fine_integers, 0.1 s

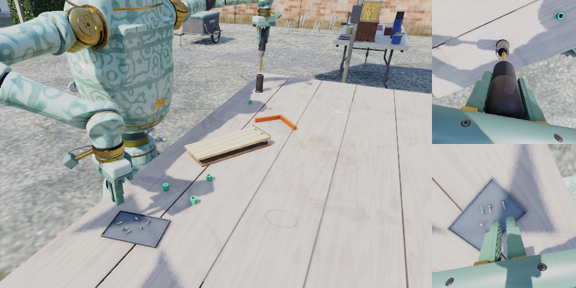R 321 -436 84, 0 -1 -100, -93 37 -1, 9. L 302 710 271, 0 0 -100, -57 -82 0, 36. Base. Camera 813 -886 577, -38 79 -48, 90 44 0
32107,-43639,8409,17642,-25941,217,900,30150,71034,27077,-29950,9407,47,3581,0,0,0

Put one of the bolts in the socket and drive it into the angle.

32173,-43661,8155,17648,-25952,222,950,31110,67852,29229,-29970,9421,2,2583,-4,-17,0
